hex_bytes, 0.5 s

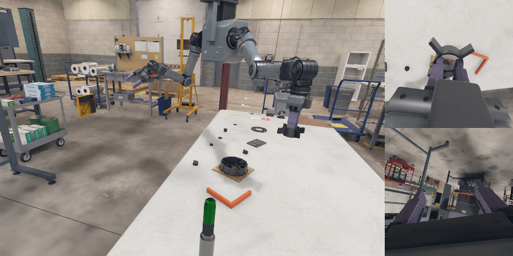R -436 227 1541, -72 58 -38, 64 35 -69, 94. L 394 255 765, 0 100 1, -63 0 -77, 23. Base. Camera 549, 1 34 94, 100 -4 0

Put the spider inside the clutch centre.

8008008008008008000005F67E5988800803872A36800800800
